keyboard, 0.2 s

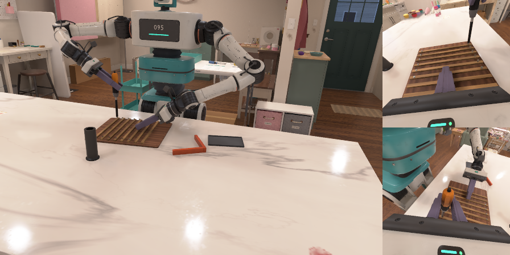R -325 322 1306, 79 62 3, 3 0 -100, 27. L -212 464 1170, -84 53 12, 15 0 99, 0. Base. Camera 495, 1 37 93, 100 -4 0

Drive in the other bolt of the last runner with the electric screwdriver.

R> f2 s1 x27
